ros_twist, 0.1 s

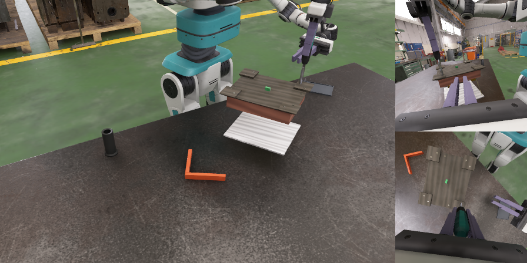R 541 -57 323, -6 -2 -100, -32 95 0, 27. L 448 70 220, -1 -99 -14, -100 1 0, 13. Base. Camera 1045 -1125 802, -56 58 -59, 72 69 0

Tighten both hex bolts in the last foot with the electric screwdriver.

right_twist: {linear: {x: 0.000, y: 0.000, z: 0.000}, angular: {x: 0.00, y: 0.00, z: 0.00}}
right_gripper: {position: 0.000}
left_twist: {linear: {x: 0.000, y: 0.000, z: 0.000}, angular: {x: 0.00, y: 0.00, z: 0.00}}
left_gripper: {position: 0.013}
cmd_vel: {linear: {x: 0.000, y: 0.000}, angular: {z: 0.00}}
